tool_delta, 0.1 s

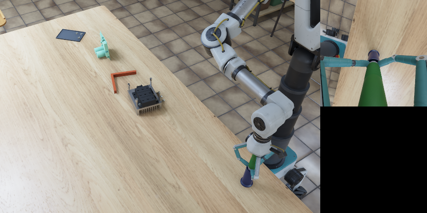R 352 1064 695, 3 100 -1, -93 2 -38, 23, tips 0 -18 165, 15 9 165, -16 10 165. Base. Camera 1141, 1 72 69, 100 -1 0

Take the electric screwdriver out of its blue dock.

R500500496500500500485t500518489i478490486m522488487 B500500500
